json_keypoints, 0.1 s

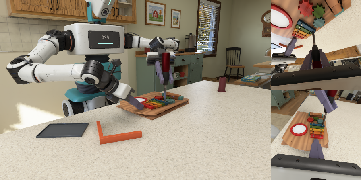R 526 -87 40, 2 77 -64, 100 -2 0, 0. L 571 27 142, 66 -48 -58, 59 81 0, 29. Base. Camera 1026 -543 283, -73 63 -25, 66 75 -2
{"right": {"points": [524.2, -179.2, 117.0, 516.1, -86.6, 40.4, 536.1, -87.0, 40.5]}, "left": {"points": [491.9, 84.5, 212.3, 585.3, 47.2, 142.3, 556.3, 7.3, 142.2]}, "base": [0.0, 0.0, 0.000]}

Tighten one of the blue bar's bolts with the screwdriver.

{"right": {"points": [524.0, -179.0, 114.6, 515.3, -86.9, 37.5, 536.3, -87.3, 37.5]}, "left": {"points": [492.0, 85.0, 207.9, 576.6, 35.9, 137.7, 564.9, 19.7, 137.8]}}
